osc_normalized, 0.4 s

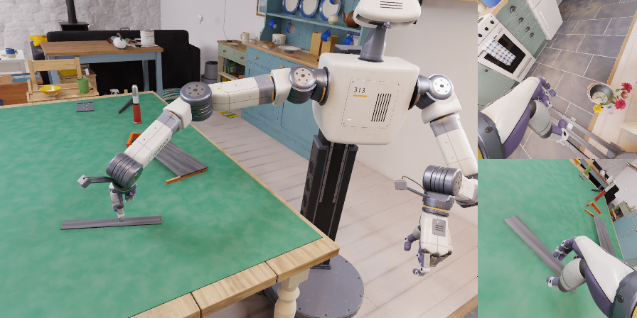R 309 -774 72, 4 0 -100, -92 -40 -4, 43, tips 15 18 125, 23 76 125, 6 76 126, -10 40 67, -22 40 59. L 526 31 117, -17 -14 -98, -98 10 16, 37, tips 15 -11 112, 15 -83 113, 6 -43 74, -10 -40 66, -22 -39 59. Base. Camera 1180 -463 733, -88 5 -46, 2 100 6

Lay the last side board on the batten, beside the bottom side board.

[-0.238, 0.031, -0.113, -0.012, 0.095, -0.324, 0.10, 0.000, 0.000, 0.000, 0.000, 0.000, 0.000, 0.000, 0.000, 0.000, 0.000, 0.000, 0.000, 0.000, 0.000, 0.000, 0.000, 0.000, 0.000, 0.000, 0.000, 0.000, 0.23, 0.000, 0.000, 0.000, 0.000, 0.000, 0.000, 0.000, 0.000, 0.000, 0.000, 0.000, 0.000, 0.000, 0.000, 0.000, 0.000, 0.000, 0.000]
